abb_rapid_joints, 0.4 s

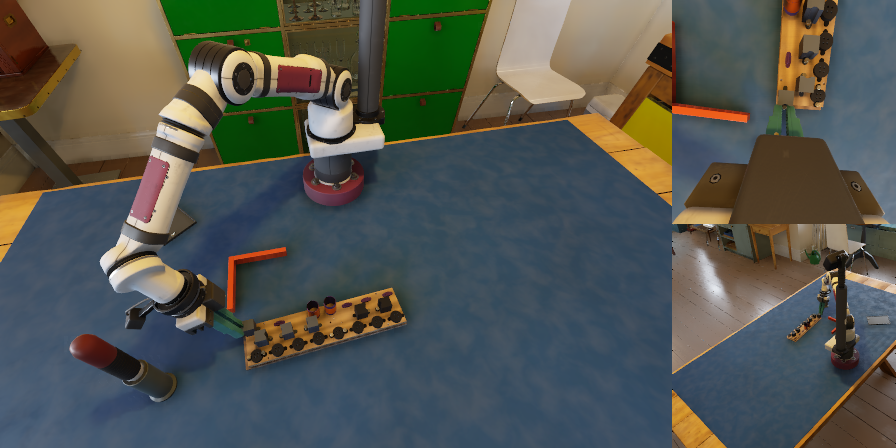R joints 40 58 71 -5 73 -163, 395 -256 42, 2 29 -96, 100 7 5, 6. Camera 654 -95 614, -63 9 -77, 18 98 -3
MoveAbsJ [39.9,57.5,71.0,-5.0,73.2,-163.2], vmax, fine, tool0;
g_MoveTo 6.0;

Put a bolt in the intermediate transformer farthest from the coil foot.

MoveAbsJ [40.0,58.0,70.7,-4.9,72.9,-163.3], vmax, fine, tool0;
g_MoveTo 0.0;
